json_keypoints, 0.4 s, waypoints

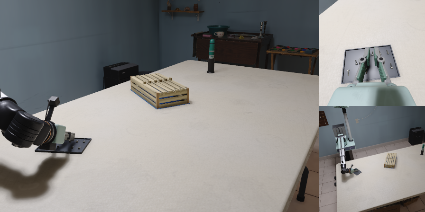R 671 153 28, -34 79 -50, 92 39 0, 10. Base. Camera 1403 -390 449, -53 77 -35, 82 57 -1
{"arm": {"points": [711.9, 57.5, 88.2, 657.1, 146.9, 27.9, 685.0, 158.8, 27.9]}, "base": [0.0, 0.0, 0.000]}

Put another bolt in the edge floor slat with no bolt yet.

{"arm": {"points": [712.4, 57.8, 81.8, 657.6, 147.2, 21.4, 685.5, 159.1, 21.3]}, "base": [0.0, 0.3, 0.000]}
